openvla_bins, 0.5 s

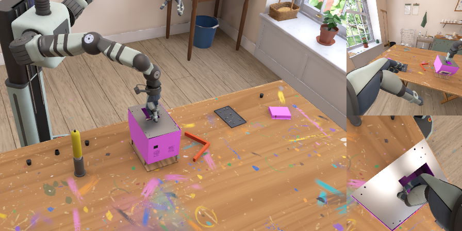R -72 21 1598, 33 94 -11, -35 23 91, 0, tips 14 37 102, 14 45 103, 5 38 53, -9 36 47. L -14 -539 1978, -38 91 -18, -90 -32 30, 81, tips 13 10 103, 18 -89 104, 3 -89 105, -11 -90 102. Base. Camera 1218, 7 -77 -63

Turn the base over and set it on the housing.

133 129 127 128 128 128 0 128 128 128 128 128 128 128 128 128 128 128 128 128 128 128 128 128 128 255 128 128 128 128 128 128 128 128 128 128 128 128 128 128 128
